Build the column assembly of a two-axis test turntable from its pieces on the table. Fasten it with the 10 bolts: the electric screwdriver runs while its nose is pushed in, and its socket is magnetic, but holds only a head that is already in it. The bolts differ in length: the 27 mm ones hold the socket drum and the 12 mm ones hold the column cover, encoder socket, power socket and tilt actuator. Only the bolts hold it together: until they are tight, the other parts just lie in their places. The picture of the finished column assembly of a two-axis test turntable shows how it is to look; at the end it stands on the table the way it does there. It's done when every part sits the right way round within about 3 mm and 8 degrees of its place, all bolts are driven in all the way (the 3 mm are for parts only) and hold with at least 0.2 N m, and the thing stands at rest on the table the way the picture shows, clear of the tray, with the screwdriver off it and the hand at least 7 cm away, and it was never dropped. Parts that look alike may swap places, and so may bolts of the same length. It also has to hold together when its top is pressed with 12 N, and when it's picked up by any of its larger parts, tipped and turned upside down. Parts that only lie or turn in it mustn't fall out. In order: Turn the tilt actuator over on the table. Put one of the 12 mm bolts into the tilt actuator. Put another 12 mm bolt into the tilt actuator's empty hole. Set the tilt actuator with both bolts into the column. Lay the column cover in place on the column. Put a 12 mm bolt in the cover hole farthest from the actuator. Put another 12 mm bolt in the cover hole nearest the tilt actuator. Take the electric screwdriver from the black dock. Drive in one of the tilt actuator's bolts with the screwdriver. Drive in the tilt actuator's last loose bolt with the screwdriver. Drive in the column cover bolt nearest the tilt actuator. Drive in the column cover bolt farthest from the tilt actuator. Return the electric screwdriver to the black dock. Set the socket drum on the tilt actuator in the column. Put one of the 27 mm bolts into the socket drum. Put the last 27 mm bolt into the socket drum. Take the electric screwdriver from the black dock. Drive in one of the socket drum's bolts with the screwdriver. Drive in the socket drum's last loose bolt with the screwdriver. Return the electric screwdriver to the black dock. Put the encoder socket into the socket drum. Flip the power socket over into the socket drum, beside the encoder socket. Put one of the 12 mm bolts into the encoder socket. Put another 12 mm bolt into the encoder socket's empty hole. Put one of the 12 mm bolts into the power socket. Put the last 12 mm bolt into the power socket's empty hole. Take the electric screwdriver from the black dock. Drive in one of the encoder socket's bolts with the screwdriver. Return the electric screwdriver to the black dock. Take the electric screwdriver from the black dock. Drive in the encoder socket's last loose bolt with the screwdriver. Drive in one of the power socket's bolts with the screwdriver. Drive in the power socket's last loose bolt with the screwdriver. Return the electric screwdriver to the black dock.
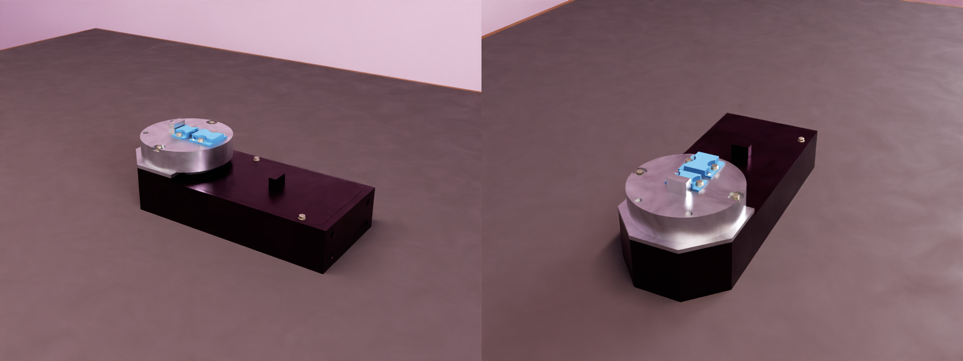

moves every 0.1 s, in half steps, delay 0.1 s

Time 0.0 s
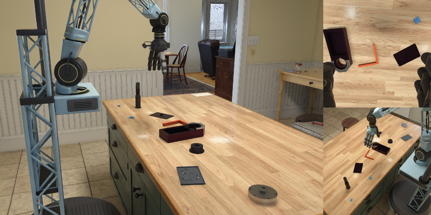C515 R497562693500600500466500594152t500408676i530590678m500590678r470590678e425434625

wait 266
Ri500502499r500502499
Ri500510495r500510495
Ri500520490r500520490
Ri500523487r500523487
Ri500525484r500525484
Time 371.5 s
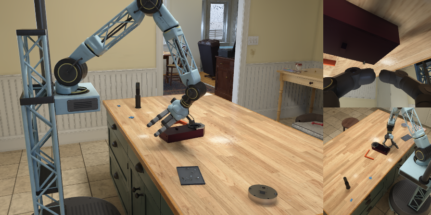C515 R508629633452578539438502421005t500485658i530623659m500513660r470624657e488475618

R507502470477484470500
R507500465479484470500
R506502461481478474500
R509504457485470476500e476476510
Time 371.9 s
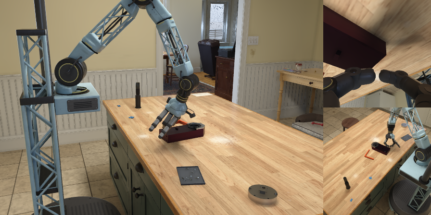C515 R510630625466591522449502414005t500485658i530623659m500513660r470624657e480466624

R511506449487460480500
R514508439492450484500
R516510434495442489500
R516510431497440492500
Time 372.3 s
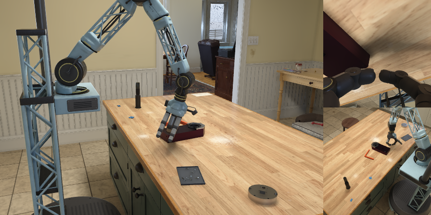C515 R513631614475597507478501402005t500485658i530623659m500513660r470624657e477463624

R515510429497438492500
R515510429499438491500
R514510428500436493500
R513510426500436493500
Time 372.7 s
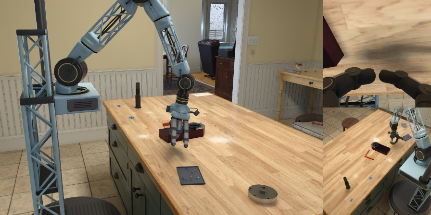C515 R517633598480598496524501403005t500485658i530623659m500513660r470624657e478463618

R515508425502436492500e498500443
R515508425502436492500
R515508422505436492500
R514510423506436494500
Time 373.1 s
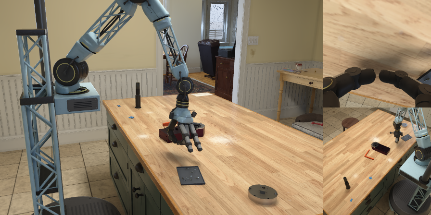C515 R520635582488599490566501425005t500485658i530623659m500513660r470624657e478464607

R513508422506438494500
R514508423506438494500
R515508425507440496500
R517510424508442497500
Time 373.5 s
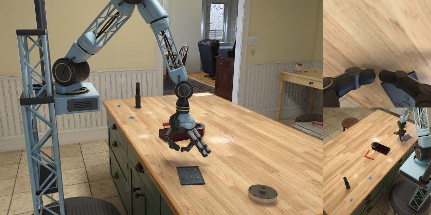C515 R523637566496600491593501463005t500485658i530623659m500513660r470624657e476465589

R517512424508444497500
R519510420506446499500
R520508415506450499500e468534395
R521512409506456499500
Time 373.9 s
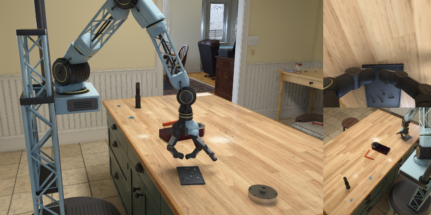C515 R527639550499600495600501504005t500485658i530623659m500513660r470624657e471470569

R519516409506462499500
R517518421504468500500
R514518439502476499500
R508516464502484499500
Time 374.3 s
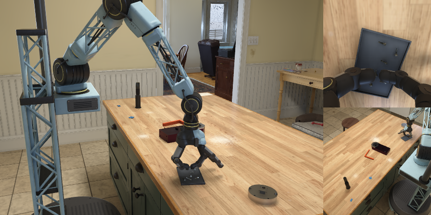C515 R531643532499600499595501530005t500485658i530623659m500513660r470624657e465479549

R504512483
R500506493500498500500
hold
hold
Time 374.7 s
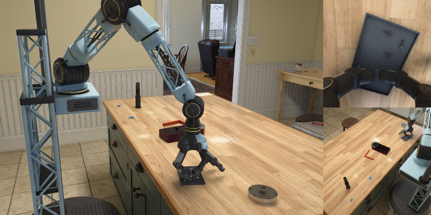C515 R532645528499600500593500536005t500485658i530623659m500513660r470624657e465483544

hold
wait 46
R500502500
R500504500
R502508499
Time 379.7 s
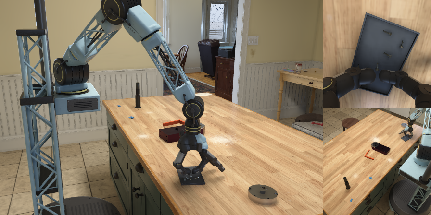C515 R532645528500600500593500536005t500485658i530623659m500513660r470624657e465483544

R502512499
R500514500
R500512500
R500506500
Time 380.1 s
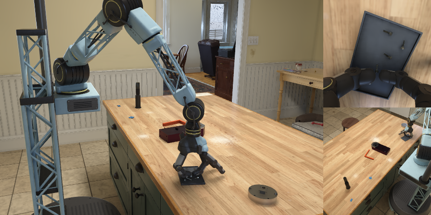C515 R532648528499600500593500536005t500485658i530623659m500513660r470624657e466485544

R500502500
hold
hold
hold
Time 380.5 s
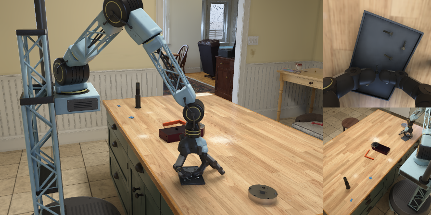C515 R532648528500600500593500536005t500485658i530623659m500513660r470624657e466485544

Rt500499500
hold
hold
hold
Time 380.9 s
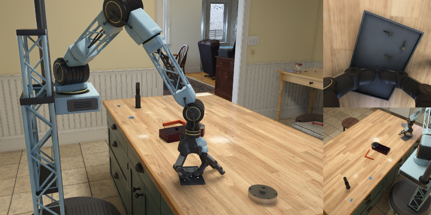C515 R532648528500600500593500536005t500485658i530623659m500513660r470624657e466485544

hold
hold
R499500503
hold
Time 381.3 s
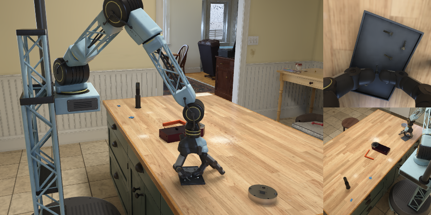C515 R532648528500600500593500536005t500484658i530623659m500513660r470624657e466485544

hold
hold
hold
hold
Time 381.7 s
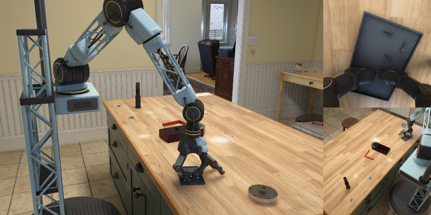C515 R532648529500600500593500536005t500484658i530623659m500513660r470624657e466485544

hold
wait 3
Rt500502500i500502498m500498500
Rt500505500m500495500
Rm500495500
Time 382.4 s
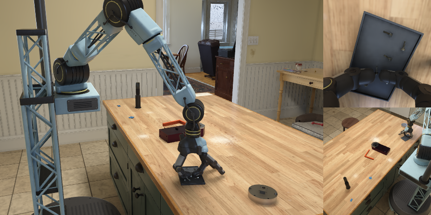C515 R532648529500600500593500536005t500484658i530623659m500513660r470624657e466485544

Rt500505500m500495500
Rt500500499m500499499
Ri500500499m500497498r500496504
Rt500500498i500498501r500494505
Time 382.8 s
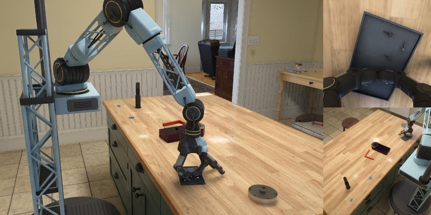C515 R532648528500600500593500536000t500488659i530622659m500510661r470624657e466485544

Rt500502499i500498502r500493506
hold
R498496501i500502498r500495504
R498494501i500501499
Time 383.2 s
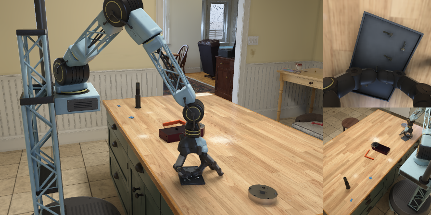C515 R532648529500600500593500536000t500487658i530617664m500509660r470618663e466485544

R501492502
R501490502r500498501
R500490500
R497490499
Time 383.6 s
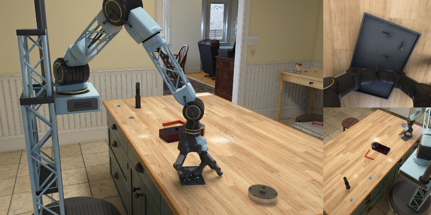C515 R532647529500600500593500536000t500487658i530615665m500510660r470614666e466484544

hold
R500498500
hold
hold
hold
